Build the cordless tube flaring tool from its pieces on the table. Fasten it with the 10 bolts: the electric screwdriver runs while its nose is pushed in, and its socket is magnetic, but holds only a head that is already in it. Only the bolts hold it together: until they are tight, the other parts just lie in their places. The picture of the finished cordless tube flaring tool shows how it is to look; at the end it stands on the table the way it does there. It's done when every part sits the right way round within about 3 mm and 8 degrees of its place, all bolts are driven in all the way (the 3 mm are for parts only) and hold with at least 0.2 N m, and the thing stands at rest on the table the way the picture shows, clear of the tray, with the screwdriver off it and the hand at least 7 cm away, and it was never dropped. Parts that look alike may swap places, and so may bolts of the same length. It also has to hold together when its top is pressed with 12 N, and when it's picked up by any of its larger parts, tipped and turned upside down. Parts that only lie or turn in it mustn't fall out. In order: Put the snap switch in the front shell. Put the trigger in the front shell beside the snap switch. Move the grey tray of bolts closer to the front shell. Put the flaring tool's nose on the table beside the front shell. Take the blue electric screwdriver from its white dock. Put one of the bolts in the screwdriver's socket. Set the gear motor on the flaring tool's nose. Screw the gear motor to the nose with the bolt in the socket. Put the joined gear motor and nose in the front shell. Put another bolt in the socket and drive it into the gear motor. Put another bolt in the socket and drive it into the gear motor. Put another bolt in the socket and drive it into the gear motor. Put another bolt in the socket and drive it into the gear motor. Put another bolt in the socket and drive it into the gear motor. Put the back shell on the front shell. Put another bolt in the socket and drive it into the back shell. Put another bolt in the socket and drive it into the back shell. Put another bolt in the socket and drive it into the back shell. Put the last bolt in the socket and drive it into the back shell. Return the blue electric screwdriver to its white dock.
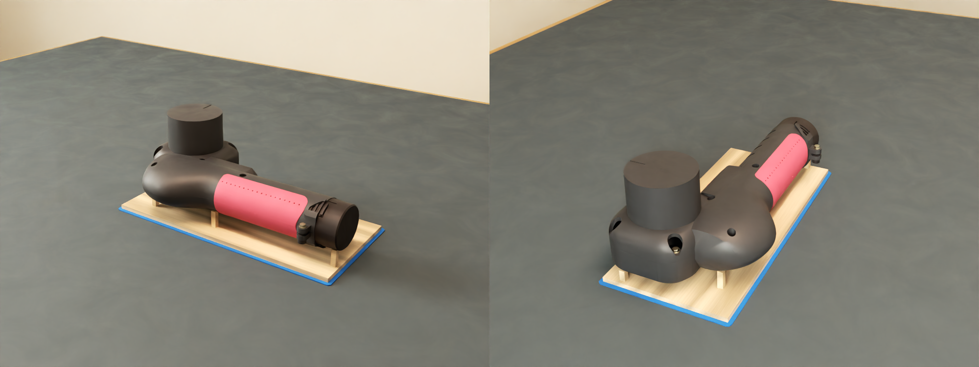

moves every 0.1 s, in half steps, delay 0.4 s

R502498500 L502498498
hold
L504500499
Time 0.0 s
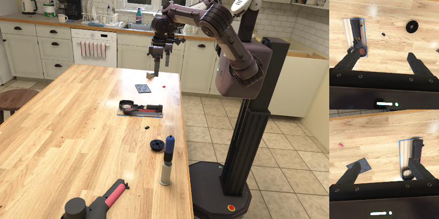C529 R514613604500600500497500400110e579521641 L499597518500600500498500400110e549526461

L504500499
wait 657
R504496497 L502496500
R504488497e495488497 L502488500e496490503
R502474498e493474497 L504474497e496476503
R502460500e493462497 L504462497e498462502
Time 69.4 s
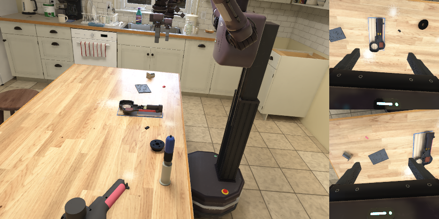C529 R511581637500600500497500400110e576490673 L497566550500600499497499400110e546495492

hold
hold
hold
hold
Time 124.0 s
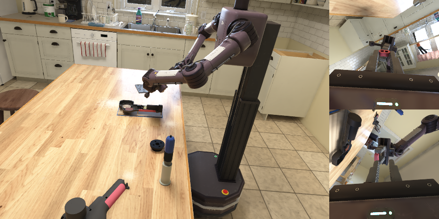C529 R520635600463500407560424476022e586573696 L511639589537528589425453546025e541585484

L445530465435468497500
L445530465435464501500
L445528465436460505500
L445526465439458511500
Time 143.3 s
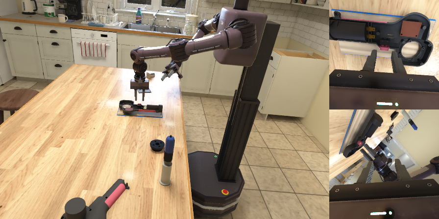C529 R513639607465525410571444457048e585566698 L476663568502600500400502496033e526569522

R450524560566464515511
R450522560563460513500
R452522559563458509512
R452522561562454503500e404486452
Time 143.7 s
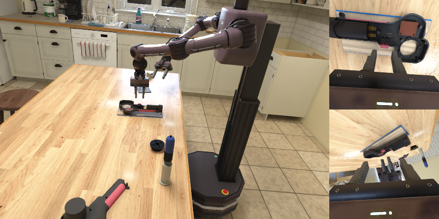C529 R500645621471561426587484453072e580559699 L476660568502600500400502496033e525567520

R450522564559452500512
R448520564556450496500
R452520561555448490503
R462532547543460490500
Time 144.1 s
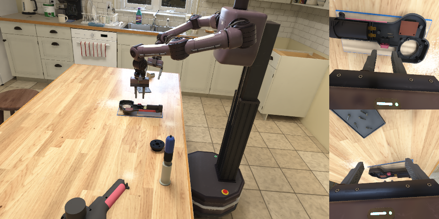C529 R489651635483588456598509481095e566558694 L476660568502600500400502496033e525567520

R479552528527476493500
R494556513514488498500
R502544502
R504526497
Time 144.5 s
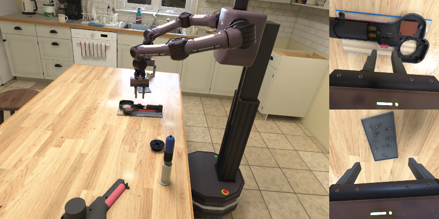C529 R477656649498600491597504523110e545554679 L476660568502600500400503496033e525567520

R503508495500500500500
hold
R504498497
hold
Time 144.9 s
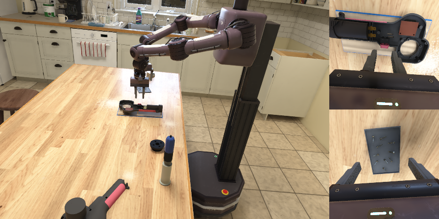C529 R475666652500600500595500531110e538558669 L476660568502600500400502496033e525567520

hold
hold
hold
hold
hold
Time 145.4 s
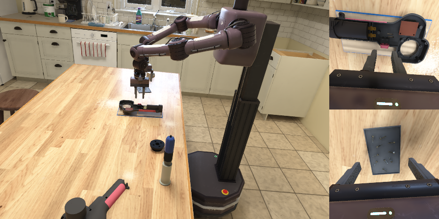C529 R475667652500600500595500531110e538559669 L476660568503600500400503496033e525568520

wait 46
R504502497
R504518497
R502532500
R504540501
R504542499
R504538499
R504530497
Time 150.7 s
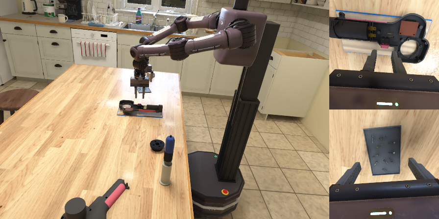C529 R475669652500600500595500530110e537560668 L476660568502600500400502496033e525567520

R504522497
R504514499
hold
hold
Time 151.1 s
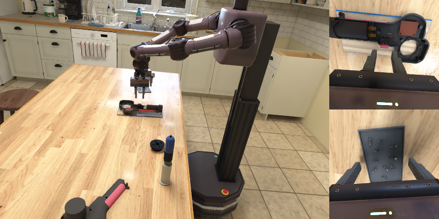C529 R475678652501600500595500531110e536566664 L476660568502600500400503496033e525568520

R504498497
hold
hold
hold
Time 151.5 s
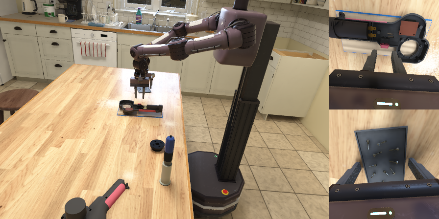C529 R475682652500600500595500531110e536568661 L476660568502600500400502496033e525567520

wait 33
R504496499498500500460
R504496499498500500460
R504498497500500500460
R504498497
R504496497500500500460
R504496497500500500490
R504496497500500500490
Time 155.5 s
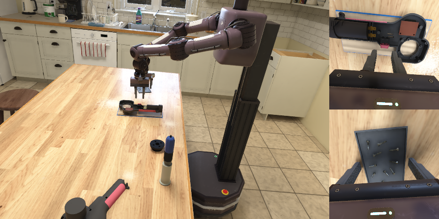C529 R475682652500600499595500530110e536568662 L476660568502600500400503496033e525568520

R504496497500500500490
L504498497
hold
hold
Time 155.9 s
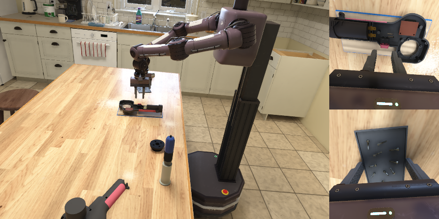C529 R475682652500600499595500531096e536569661 L476660568503600500400503496033e525568520

hold
hold
hold
hold
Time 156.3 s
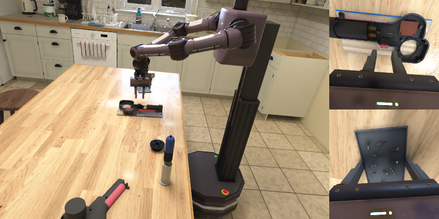C529 R475682652500600499595500531096e536569661 L476660568503600500400503496033e525568520

hold
hold
hold
hold
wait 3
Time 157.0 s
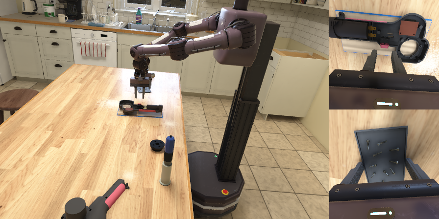C529 R475682652500600499595500531096e536569661 L476660568502600500400503496033e525568520

hold
hold
hold
hold
hold
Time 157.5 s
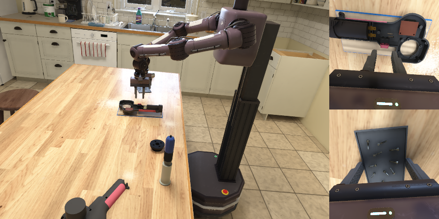C529 R475682652500600499595500531096e536569661 L476660568502600500400503496033e525568520

hold
hold
hold
hold
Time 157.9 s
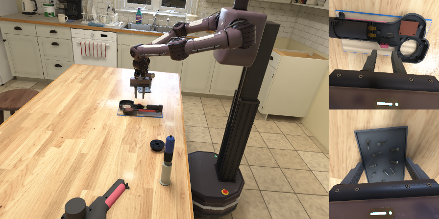C529 R475682652500600499595500531096e536569661 L476660568502600500400503496033e525568520

hold
hold
hold
hold
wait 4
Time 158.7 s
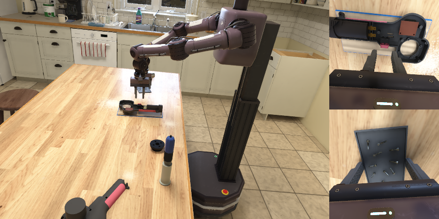C529 R475682652500600499595500531096e536569661 L476660568502600500400503496033e525568520

hold
hold
hold
hold
hold
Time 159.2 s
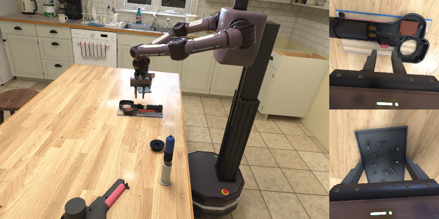C529 R475682652501600499595500531096e536569661 L476660568502600500400503496033e525568520

hold
hold
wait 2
R502484498
R504468497
